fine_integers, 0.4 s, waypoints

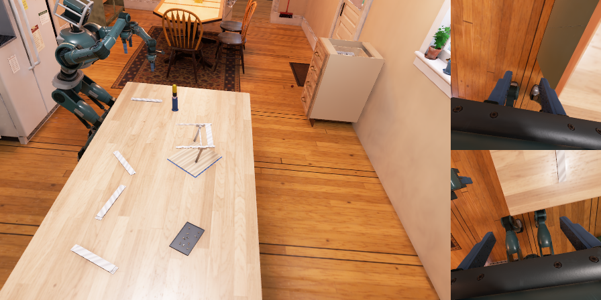R 409 -79 313, 0 0 -100, 0 -100 0, 110. L 523 128 77, 0 0 -100, 3 -100 0, 46. Base. Camera 1080 -2132 1180, 3 77 -64, 100 3 9
40889,-7880,31291,-31405,4,17,11000,52336,12829,7728,31388,460,-11,4597,0,0,0

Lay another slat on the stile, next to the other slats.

40867,-7919,31300,-31394,3,15,11000,52303,12783,7775,31397,463,-8,4597,646,-5079,-18
